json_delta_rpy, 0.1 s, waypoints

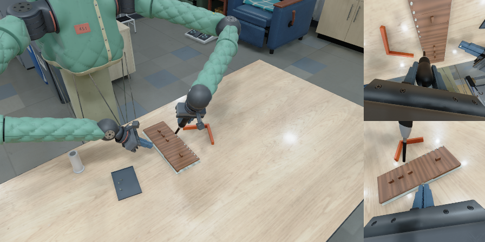R 652 -47 831, 25 70 -67, 94 -34 -1, 2. L 715 99 933, -49 4 -87, -45 -87 21, 32. Base. Camera 1422 -450 1693, -61 46 -65, 62 78 -2

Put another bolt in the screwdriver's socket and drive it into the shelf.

{"right": {"position": {"x": 0.0, "y": -0.9, "z": 0.2}, "rotation": {"roll": -0.4, "pitch": 0.3, "yaw": 0.1}, "grip": 0.00}, "left": {"position": {"x": 0.2, "y": -2.2, "z": 22.0}, "rotation": {"roll": 0.0, "pitch": -1.0, "yaw": 5.0}, "grip": 0.00}}
